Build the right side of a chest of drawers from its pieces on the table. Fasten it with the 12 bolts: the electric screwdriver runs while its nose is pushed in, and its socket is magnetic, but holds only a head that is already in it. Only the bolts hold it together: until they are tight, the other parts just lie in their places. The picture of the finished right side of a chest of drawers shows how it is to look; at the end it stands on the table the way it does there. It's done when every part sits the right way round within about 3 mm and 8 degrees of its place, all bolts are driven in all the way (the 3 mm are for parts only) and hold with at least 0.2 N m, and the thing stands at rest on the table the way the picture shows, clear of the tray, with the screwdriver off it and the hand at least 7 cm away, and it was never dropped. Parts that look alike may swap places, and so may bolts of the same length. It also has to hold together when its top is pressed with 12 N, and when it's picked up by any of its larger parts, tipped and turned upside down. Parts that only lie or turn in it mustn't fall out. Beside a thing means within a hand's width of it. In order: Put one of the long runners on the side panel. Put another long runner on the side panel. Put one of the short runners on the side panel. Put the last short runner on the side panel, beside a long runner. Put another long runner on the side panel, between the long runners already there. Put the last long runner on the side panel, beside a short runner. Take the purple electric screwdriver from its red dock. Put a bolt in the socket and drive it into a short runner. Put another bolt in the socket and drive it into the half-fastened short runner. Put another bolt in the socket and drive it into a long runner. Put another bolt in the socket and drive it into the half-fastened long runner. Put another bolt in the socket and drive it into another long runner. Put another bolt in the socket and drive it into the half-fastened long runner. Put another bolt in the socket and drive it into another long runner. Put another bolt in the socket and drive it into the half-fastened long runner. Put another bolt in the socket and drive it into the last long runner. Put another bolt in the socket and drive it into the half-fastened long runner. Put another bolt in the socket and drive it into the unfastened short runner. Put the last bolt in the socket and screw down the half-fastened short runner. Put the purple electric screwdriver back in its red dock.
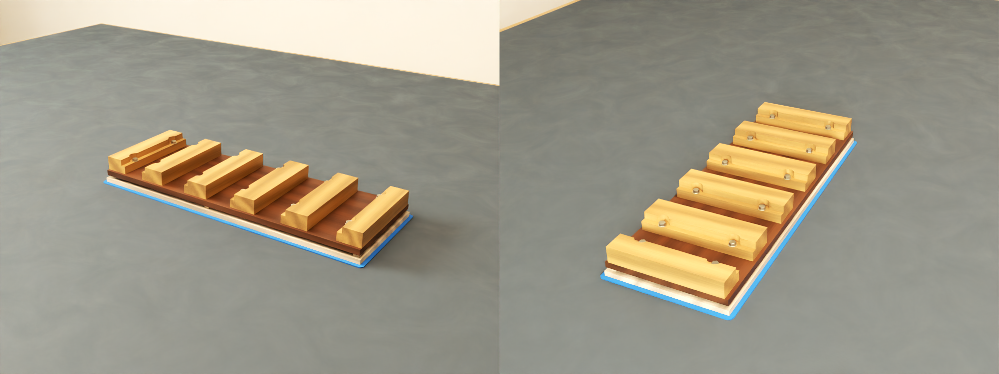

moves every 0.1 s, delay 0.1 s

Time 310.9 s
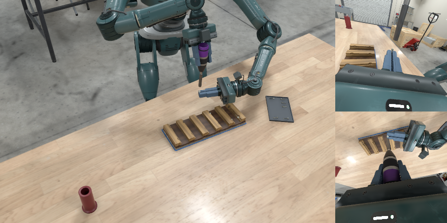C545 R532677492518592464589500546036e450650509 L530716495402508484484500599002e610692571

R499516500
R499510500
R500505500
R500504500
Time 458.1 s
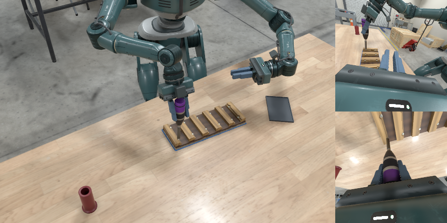C545 R512703448517591463591500542036e439660511 L560695499402508484484501599012e624684582

R500503501
R499503501
R499504501
R500506500
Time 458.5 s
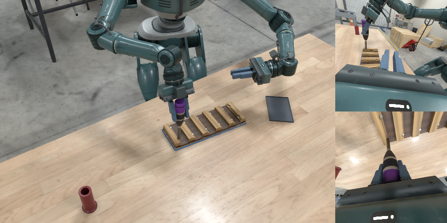C545 R512703449517591463591500542036e439660511 L560694500402508484484501599012e624684581

R500507500
hold
R499506500
hold
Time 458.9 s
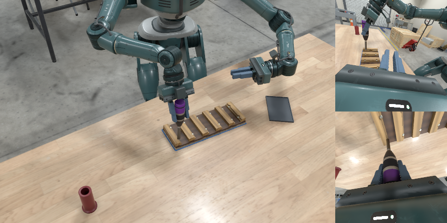C545 R512704449517591463591500542036e439661511 L560694500402508484484501599012e624684582

hold
hold
hold
R500506500
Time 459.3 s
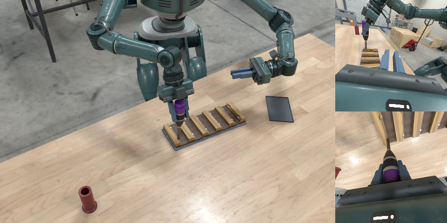C545 R512704449517591463591500542036e439661511 L560695500402508484484501599012e624684582

hold
hold
hold
R499506500
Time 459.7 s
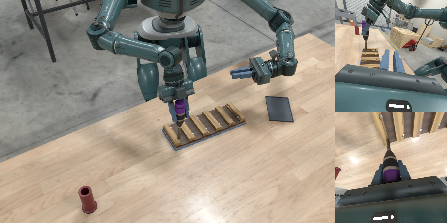C545 R512704449517591463591500542036e439661511 L560694500402508484484501599012e624684582

hold
R499506499
hold
R500506499
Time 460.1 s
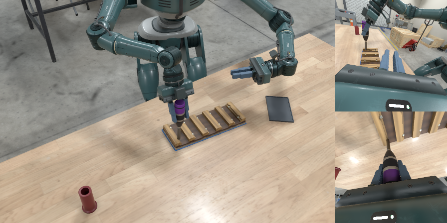C545 R511704449517591463591500542036e439661511 L560694500402508484484501599012e624684582

hold
R500506500
hold
R499507500
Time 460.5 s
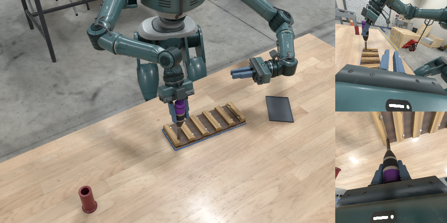C545 R512705449517591463591500542036e439661511 L560694500402508484484501599012e624684581

hold
hold
hold
hold
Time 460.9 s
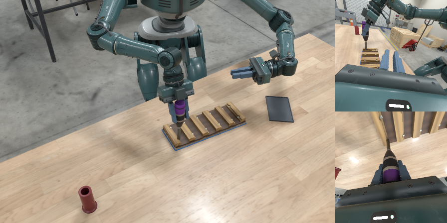C545 R512705449517591463591500542036e439661511 L560694500402508484484501599012e624684582

hold
hold
hold
hold
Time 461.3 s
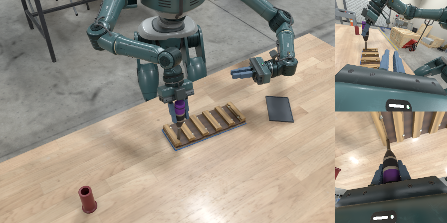C545 R512705449517591463591500542036e439661511 L560694500402508484484501599012e624684581

R499507499
hold
hold
hold
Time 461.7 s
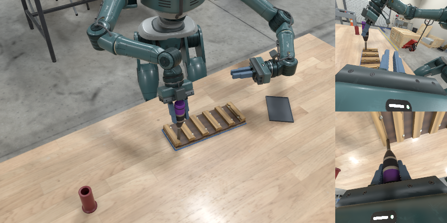C545 R512705449518591463591500542036e439661511 L560694500402508484484501599012e624684582

R500506500
hold
hold
hold
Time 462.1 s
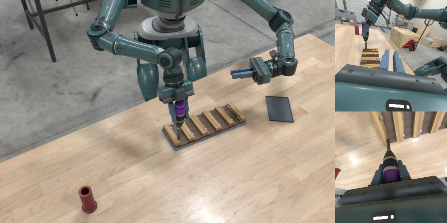C545 R512705449517591463591500542036e439661511 L560694500402508484484501599012e624684581

hold
hold
R500507499
hold
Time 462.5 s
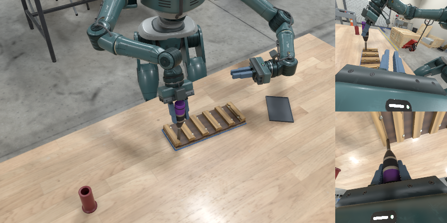C545 R512705449517591463591500542036e439661511 L560694500402508484484501599012e624684581

R500506500
hold
R499506500
hold
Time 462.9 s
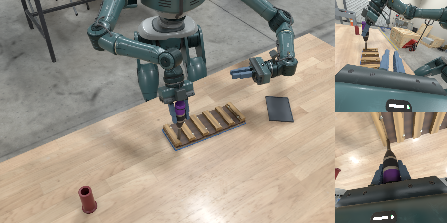C545 R512706449517591463591500542036e439661511 L560694500402508484484501599012e624684581

hold
R500507500
R500507500
hold
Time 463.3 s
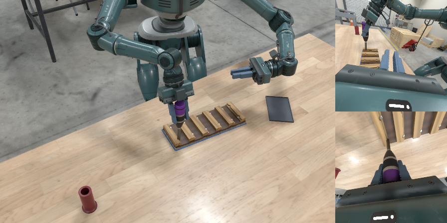C545 R512706449517591463591500542036e439661511 L560694500402508484484501599012e624684581

hold
hold
hold
hold
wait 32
